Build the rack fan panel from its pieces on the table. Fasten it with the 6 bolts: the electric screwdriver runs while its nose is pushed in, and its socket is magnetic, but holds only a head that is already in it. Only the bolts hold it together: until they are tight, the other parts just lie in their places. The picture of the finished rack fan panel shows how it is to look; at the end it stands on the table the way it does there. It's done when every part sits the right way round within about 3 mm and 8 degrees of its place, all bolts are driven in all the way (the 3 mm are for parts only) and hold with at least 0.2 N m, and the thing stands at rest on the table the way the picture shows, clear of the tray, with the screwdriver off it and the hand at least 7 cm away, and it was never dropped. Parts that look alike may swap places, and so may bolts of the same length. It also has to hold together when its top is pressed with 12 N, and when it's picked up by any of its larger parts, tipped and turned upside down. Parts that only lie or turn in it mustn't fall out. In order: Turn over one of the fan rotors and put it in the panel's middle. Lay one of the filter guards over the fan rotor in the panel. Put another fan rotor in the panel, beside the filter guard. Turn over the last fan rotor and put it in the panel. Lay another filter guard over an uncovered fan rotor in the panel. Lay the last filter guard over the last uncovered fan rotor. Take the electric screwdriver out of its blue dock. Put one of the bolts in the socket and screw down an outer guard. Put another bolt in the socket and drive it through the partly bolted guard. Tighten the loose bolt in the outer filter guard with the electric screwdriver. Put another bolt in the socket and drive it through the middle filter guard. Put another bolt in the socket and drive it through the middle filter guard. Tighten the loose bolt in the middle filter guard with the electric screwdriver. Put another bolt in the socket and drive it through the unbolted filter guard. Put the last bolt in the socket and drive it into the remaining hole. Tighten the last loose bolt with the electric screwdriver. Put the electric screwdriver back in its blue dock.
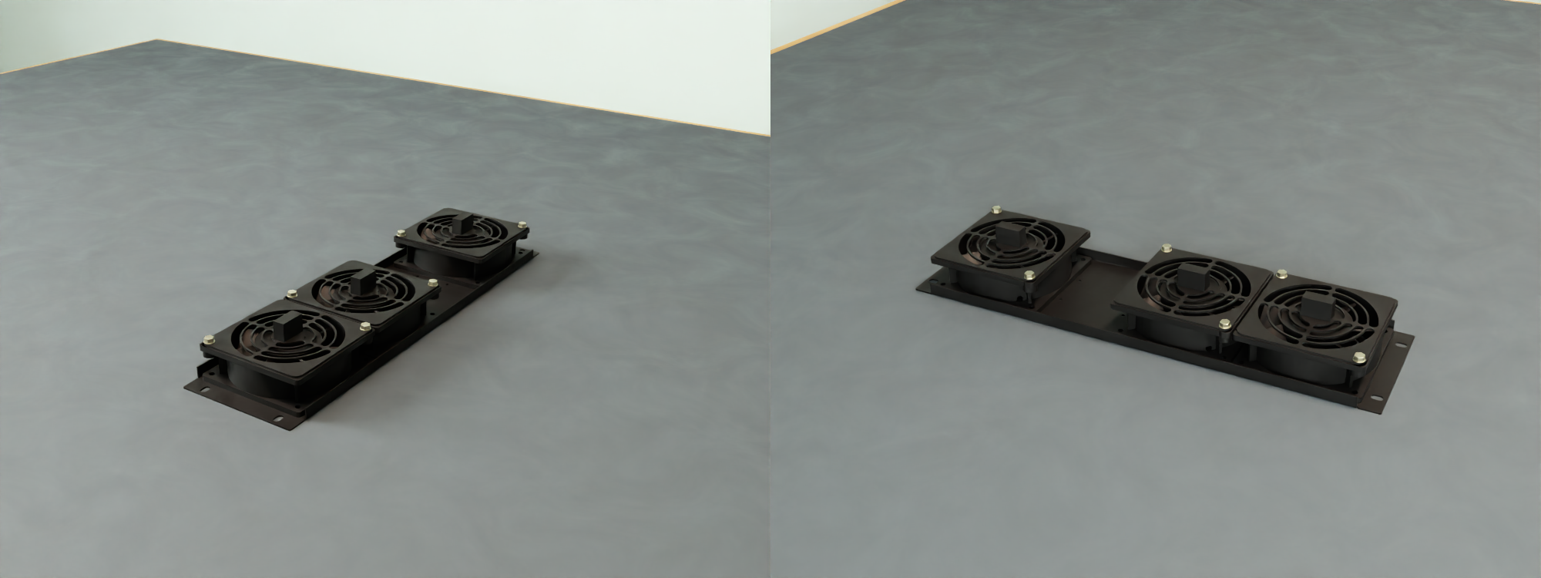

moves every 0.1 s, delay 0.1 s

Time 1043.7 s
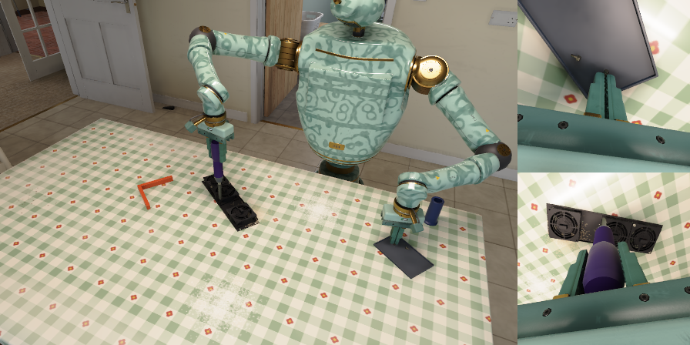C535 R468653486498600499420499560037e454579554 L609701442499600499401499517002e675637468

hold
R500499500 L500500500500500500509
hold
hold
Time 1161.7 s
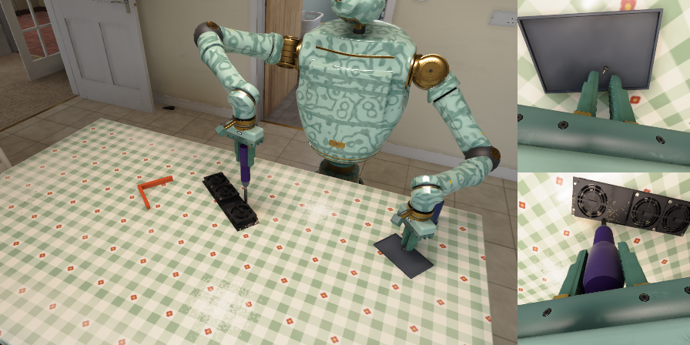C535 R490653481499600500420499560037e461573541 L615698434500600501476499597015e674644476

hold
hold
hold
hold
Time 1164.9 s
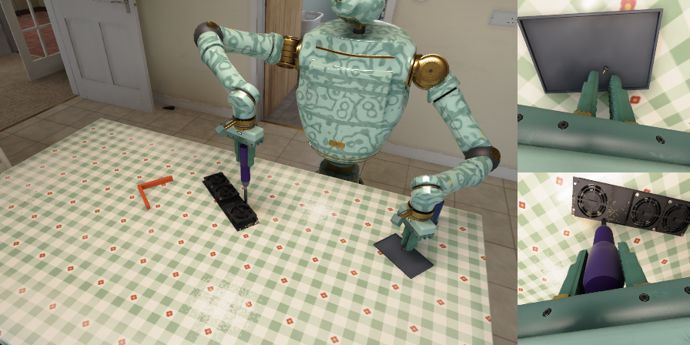C535 R490653481499600500420499560037e461573541 L615698434500600501476499597015e674644476

hold
hold
hold
hold
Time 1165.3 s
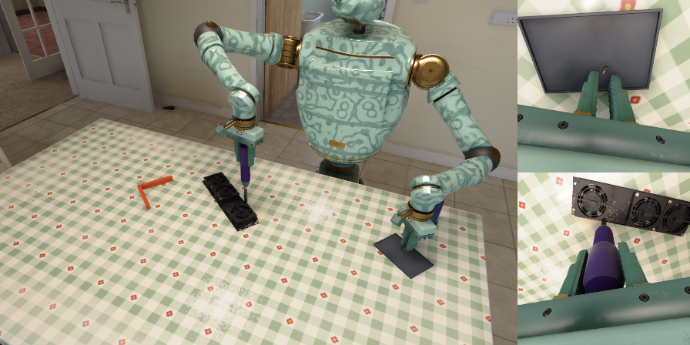C535 R490653481499600500420499560037e461573541 L615698434500600501476499597015e674644476

hold
hold
hold
hold
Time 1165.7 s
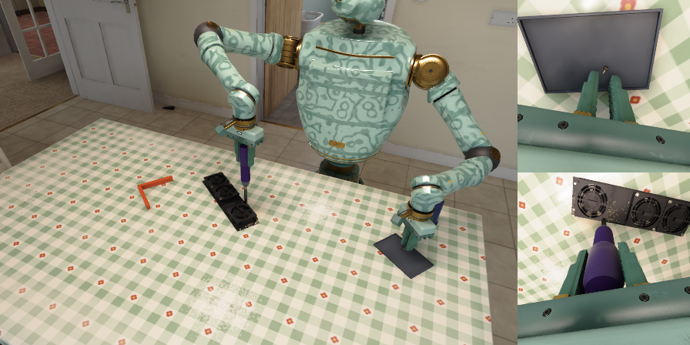C535 R490653481499600500420499560037e461573541 L615698434500600501476499597015e674644476

hold
hold
hold
hold
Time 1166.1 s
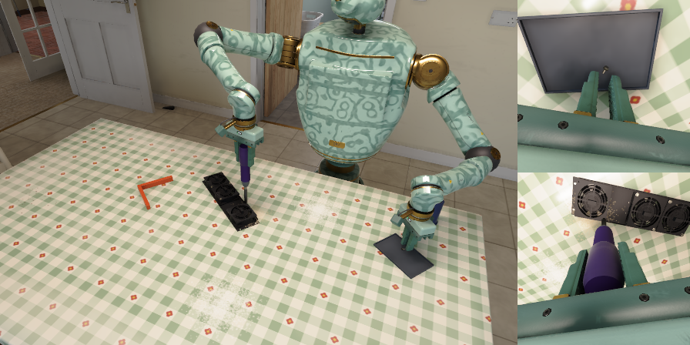C535 R490653481499600500420499560037e461573541 L615698434500600501476499597015e674644476

hold
hold
hold
hold
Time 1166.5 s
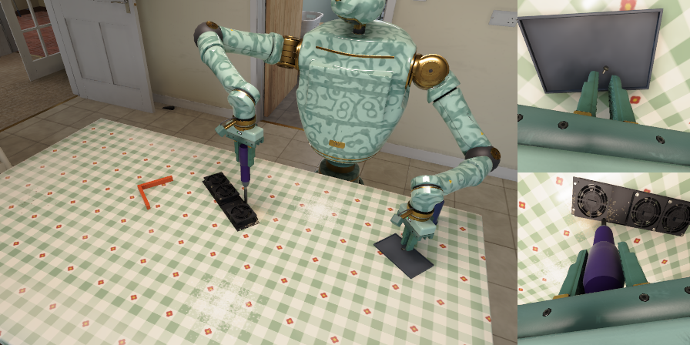C535 R490653481499600500420499560037e461573541 L615698434500600501476499597015e674644476

hold
hold
hold
hold
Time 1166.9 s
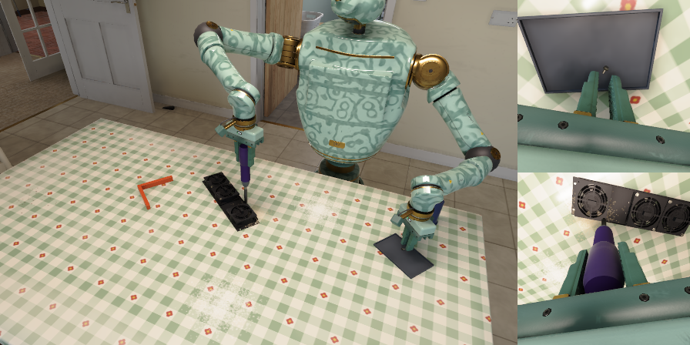C535 R490653481499600500420499560037e461573541 L615698434500600501476499597015e674644476

hold
hold
hold
hold
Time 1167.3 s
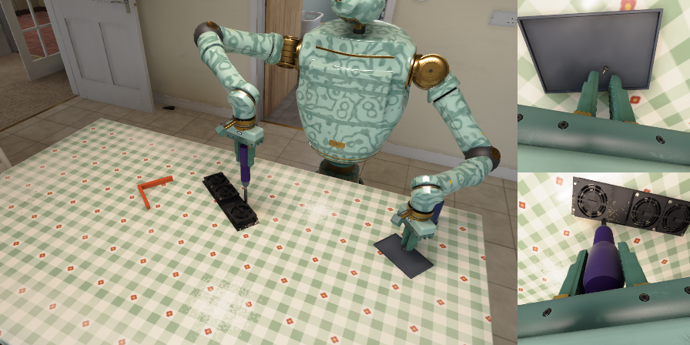C535 R490653481499600500420499560037e461573541 L615698434500600501476499597015e674644476

hold
hold
hold
hold
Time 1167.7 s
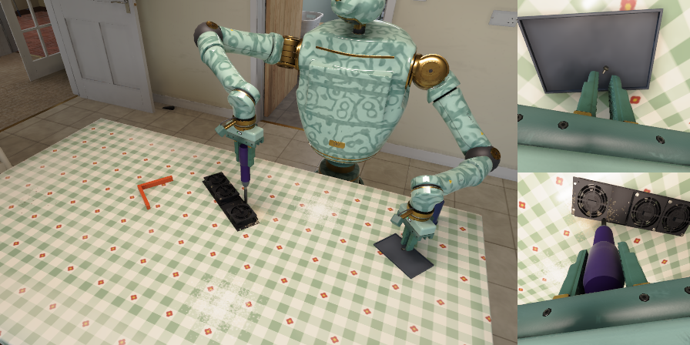C535 R490653481499600500420499560037e461573541 L615698434500600501476499597015e674644476

hold
hold
hold
hold
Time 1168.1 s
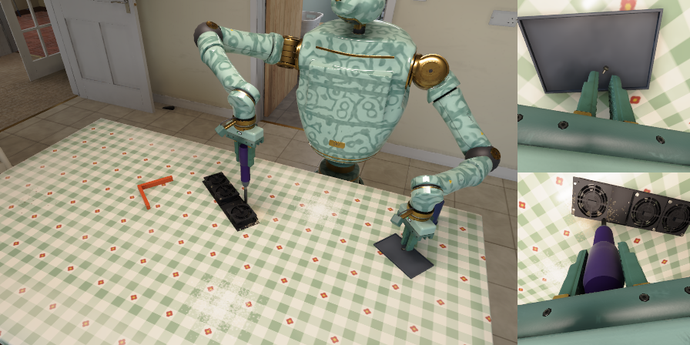C535 R490653481499600500420499560037e461573541 L615698434500600501476499597015e674644476

hold
hold
hold
hold
